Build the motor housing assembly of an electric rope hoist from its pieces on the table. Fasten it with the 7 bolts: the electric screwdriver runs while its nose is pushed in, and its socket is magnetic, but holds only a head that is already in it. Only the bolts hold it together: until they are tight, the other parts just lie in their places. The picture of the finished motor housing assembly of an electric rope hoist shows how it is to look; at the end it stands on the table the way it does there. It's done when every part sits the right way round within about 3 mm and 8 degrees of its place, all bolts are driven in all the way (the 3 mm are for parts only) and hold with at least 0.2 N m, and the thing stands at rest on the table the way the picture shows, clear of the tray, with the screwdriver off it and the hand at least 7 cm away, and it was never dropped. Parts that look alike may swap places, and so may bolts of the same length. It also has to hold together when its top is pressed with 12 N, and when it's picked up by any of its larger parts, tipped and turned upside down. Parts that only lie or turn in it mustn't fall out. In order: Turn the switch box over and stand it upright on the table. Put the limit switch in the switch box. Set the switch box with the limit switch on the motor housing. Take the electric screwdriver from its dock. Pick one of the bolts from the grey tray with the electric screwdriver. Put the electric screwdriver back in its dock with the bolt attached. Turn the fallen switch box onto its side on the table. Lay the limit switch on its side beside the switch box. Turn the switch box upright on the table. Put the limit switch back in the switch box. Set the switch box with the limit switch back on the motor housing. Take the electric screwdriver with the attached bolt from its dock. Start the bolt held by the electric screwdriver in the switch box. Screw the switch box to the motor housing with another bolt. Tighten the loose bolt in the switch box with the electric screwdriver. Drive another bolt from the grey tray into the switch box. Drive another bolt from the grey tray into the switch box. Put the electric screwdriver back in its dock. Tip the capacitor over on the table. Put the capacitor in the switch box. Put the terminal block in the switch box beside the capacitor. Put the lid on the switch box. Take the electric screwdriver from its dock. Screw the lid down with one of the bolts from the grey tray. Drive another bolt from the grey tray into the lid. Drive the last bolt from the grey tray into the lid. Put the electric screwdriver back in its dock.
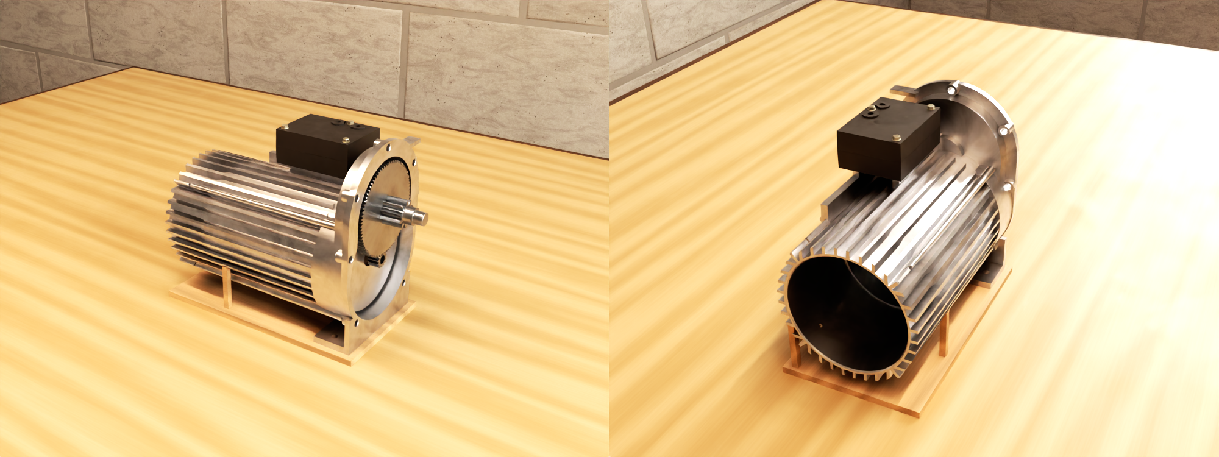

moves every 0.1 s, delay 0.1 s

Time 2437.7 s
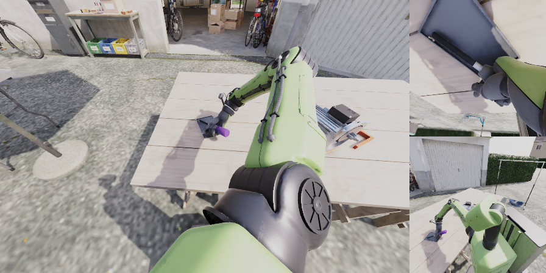C550 R497622361416505447515598486000t526563618i517553621m506538571r491534564e558543343 E452550

R497500498
R497500498
hold
R499499499
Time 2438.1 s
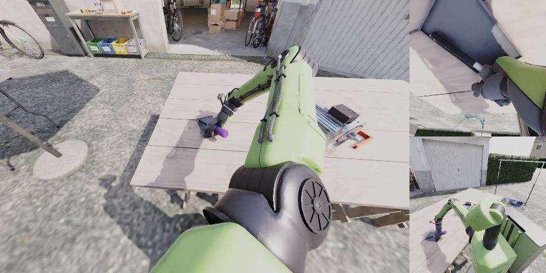C550 R496622361415505447515598486000t526563618i517553621m506538571r491534564e557542343 E452550

R501498500499500500500
R504496500498501501500
R505494496496501504500
R504493491495502506500
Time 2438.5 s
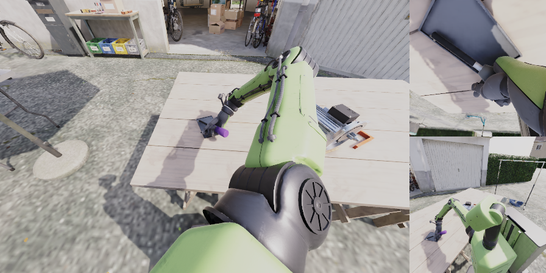C550 R497622361415503448513598485000t526563618i517553621m506538571r491534564e558543342 E452550

R502495492496502504500
R500498497
R499499500500500500500
R499500500
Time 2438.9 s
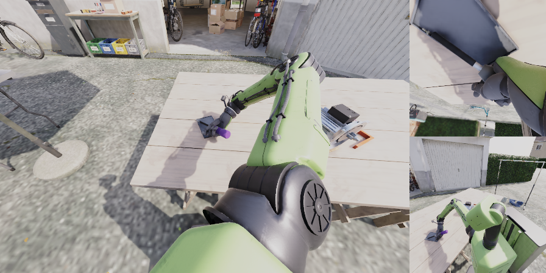C550 R498619358414495450507598479000t526563618i517553621m506538571r491534564e562545341 E452550

hold
hold
hold
hold
hold
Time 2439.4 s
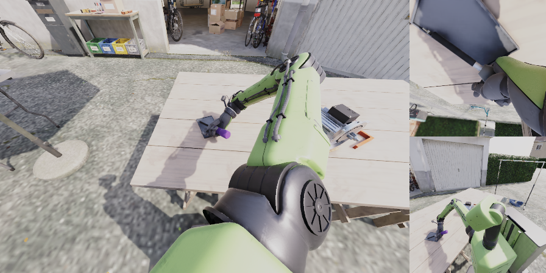C550 R498619358414495449506598479000t526563618i517553621m506538571r491534564e563545340 E452550

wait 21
R496501499501500499500
R492503497502501498500
R492505499502501497500
R495505502503500496500
R496503503503499496500
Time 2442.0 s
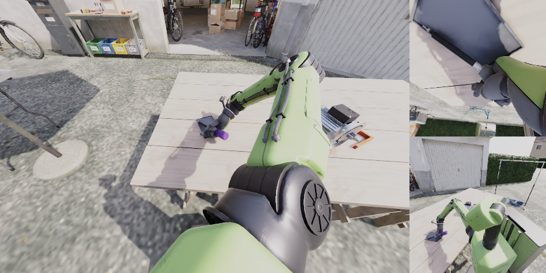C550 R495621357413497450508598481000t526563618i517553621m506538571r491534564e562545341 E452550

R496502504502499496500
R497501504502499496500
R498501504502499497500
R498501503501499497500
